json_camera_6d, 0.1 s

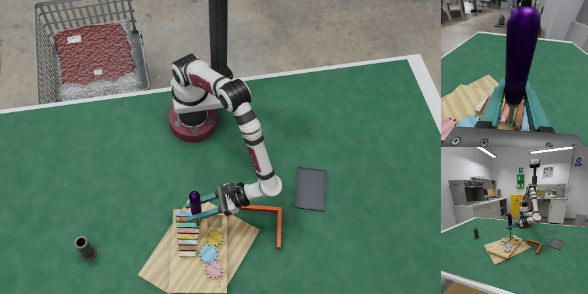R -87 187 1459, -92 33 22, -18 -85 49, 30. Camera 1504, -1 -50 -87
{"arm": {"position": [-0.087, 0.187, 1.459], "rotation": [-0.352, -0.409, -0.842, -0.184, -0.851, 0.491], "gripper": 0.030}}

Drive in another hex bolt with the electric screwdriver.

{"arm": {"position": [-0.087, 0.187, 1.456], "rotation": [-0.350, -0.399, -0.848, -0.218, -0.845, 0.488], "gripper": 0.000}}
